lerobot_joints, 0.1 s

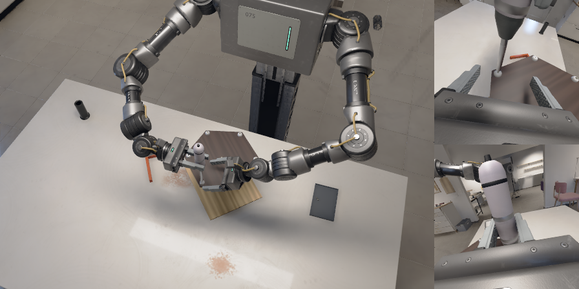R joints 59 32 -72 75 -27 50 -131, 581 -48 349, -9 100 0, 100 9 0, 34. L joints 73 25 -108 89 -7 7 -110, 560 -37 233, 16 -86 -49, -98 -18 0, 100. Torso joints 865. Base. Camera 1138 277 1402, -50 -24 -83, -40 92 -3
{"right_j1.pos": 59.3, "right_j2.pos": 31.9, "right_j3.pos": -71.9, "right_j4.pos": 74.8, "right_j5.pos": -27.2, "right_j6.pos": 49.9, "right_j7.pos": -131.1, "right_grip.pos": 31, "left_j1.pos": 73.5, "left_j2.pos": 24.6, "left_j3.pos": -107.9, "left_j4.pos": 88.9, "left_j5.pos": -7.2, "left_j6.pos": 6.8, "left_j7.pos": -110.4, "left_grip.pos": 91, "t1.pos": 864.8, "forward.pos": 0.0, "left.pos": 0.0, "turn_left.pos": 0.0}

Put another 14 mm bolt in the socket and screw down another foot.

{"right_j1.pos": 59.3, "right_j2.pos": 31.8, "right_j3.pos": -72.0, "right_j4.pos": 74.6, "right_j5.pos": -27.1, "right_j6.pos": 50.0, "right_j7.pos": -131.3, "right_grip.pos": 0, "left_j1.pos": 73.5, "left_j2.pos": 24.6, "left_j3.pos": -108.0, "left_j4.pos": 88.9, "left_j5.pos": -7.2, "left_j6.pos": 6.8, "left_j7.pos": -110.4, "left_grip.pos": 91, "t1.pos": 864.9, "forward.pos": 0.0, "left.pos": 0.1, "turn_left.pos": 0.0}
